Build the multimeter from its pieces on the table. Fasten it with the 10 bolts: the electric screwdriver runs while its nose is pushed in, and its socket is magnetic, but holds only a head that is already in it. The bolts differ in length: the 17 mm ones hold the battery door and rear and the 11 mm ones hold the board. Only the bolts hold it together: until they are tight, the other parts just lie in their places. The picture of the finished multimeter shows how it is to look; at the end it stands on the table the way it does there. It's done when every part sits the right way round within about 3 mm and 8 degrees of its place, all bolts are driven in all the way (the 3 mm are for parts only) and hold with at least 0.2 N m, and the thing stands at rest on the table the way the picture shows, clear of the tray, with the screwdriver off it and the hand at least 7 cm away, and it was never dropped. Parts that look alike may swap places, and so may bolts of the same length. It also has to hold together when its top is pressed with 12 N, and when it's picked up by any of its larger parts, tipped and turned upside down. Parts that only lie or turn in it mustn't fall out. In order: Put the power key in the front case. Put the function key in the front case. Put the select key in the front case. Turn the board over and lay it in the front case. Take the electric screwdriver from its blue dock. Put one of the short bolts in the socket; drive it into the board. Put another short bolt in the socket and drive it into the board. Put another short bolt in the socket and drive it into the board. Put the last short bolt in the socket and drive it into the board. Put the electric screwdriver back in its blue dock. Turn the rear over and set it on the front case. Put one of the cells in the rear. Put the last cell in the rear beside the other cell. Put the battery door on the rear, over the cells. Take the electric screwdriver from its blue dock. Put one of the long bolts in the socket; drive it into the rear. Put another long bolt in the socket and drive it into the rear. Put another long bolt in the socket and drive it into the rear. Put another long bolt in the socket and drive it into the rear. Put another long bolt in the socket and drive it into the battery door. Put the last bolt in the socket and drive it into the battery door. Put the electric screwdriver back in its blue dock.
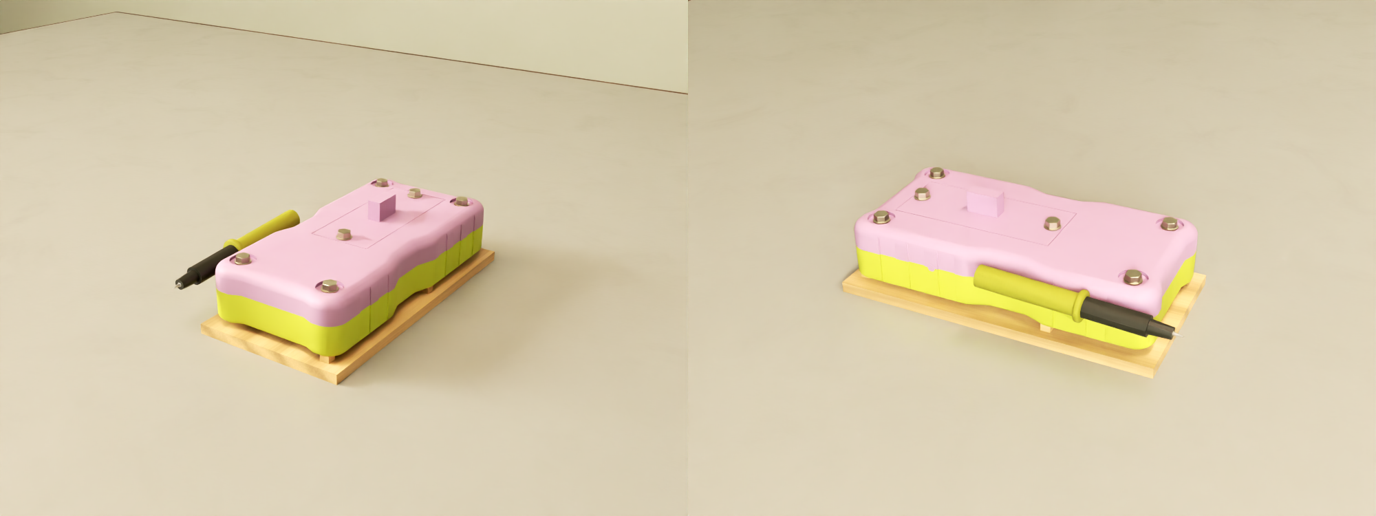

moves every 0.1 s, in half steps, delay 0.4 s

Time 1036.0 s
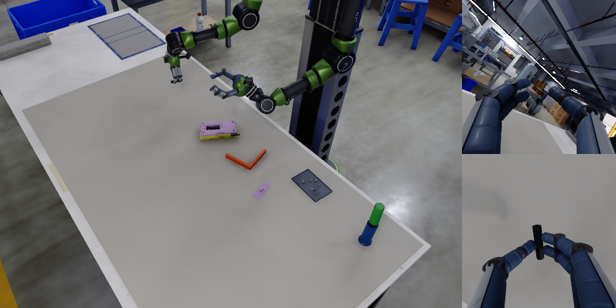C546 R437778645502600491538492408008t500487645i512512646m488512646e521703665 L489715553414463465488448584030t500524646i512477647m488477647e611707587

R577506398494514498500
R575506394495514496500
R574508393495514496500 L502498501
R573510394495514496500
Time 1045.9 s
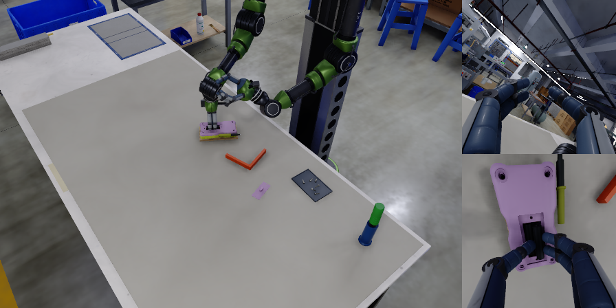C546 R481793581502598481509481402011t500486645i512514646m488514646e523697640 L493714546417462460484448584030t500524646i512477647m488477647e612707588

hold
hold
hold
hold
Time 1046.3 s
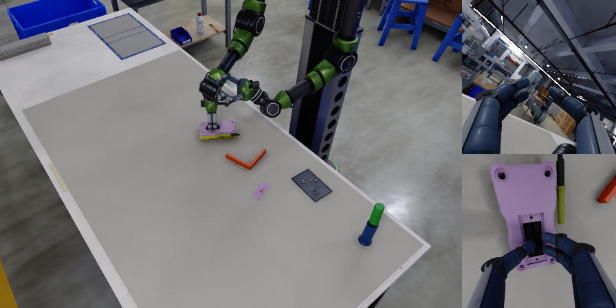C546 R481793581502598481509481402011t500486645i512514646m488514646e523697640 L493714546417462460484448584030t500524646i512477647m488477647e612707588

R499496502t500499500
R499492502
R499486502t500499500
R500480500i500501500m500501500
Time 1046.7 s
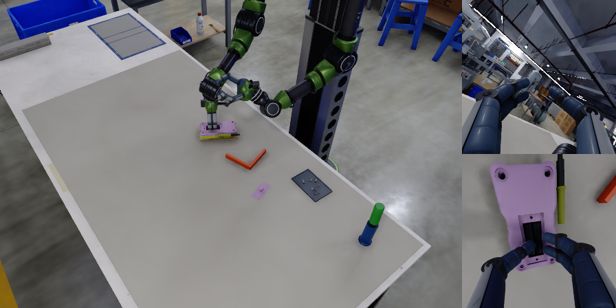C546 R481793581502598481509481402011t500486645i512514646m488514646e523697640 L493714546417462460484448584030t500524646i512477647m488477647e612707588

R500482500t500499500
Rt500499501
Rt500499501
hold
